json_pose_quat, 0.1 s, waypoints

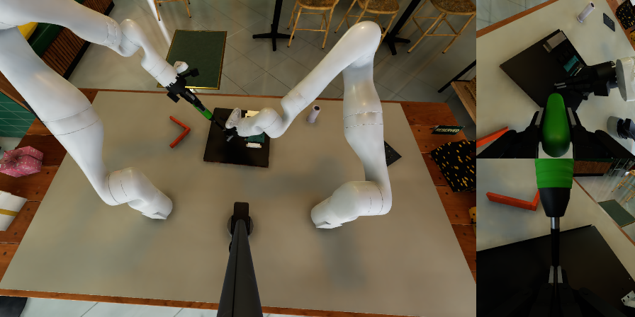R 416 82 63, 40 53 -75, 89 -42 18, 2. L 443 195 191, -9 -56 -82, -67 -57 47, 31. Camera -98 3 805, 45 2 -89, 5 -100 0
{"right": {"position": [0.416, 0.082, 0.063], "rotation": [0.116, -0.771, -0.528, -0.338], "gripper": 0.002}, "left": {"position": [0.443, 0.195, 0.191], "rotation": [0.291, 0.884, -0.359, 0.067], "gripper": 0.031}}

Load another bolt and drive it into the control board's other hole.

{"right": {"position": [0.417, 0.082, 0.063], "rotation": [0.119, -0.770, -0.531, -0.334], "gripper": 0.000}, "left": {"position": [0.443, 0.195, 0.192], "rotation": [0.293, 0.884, -0.359, 0.065], "gripper": 0.022}}
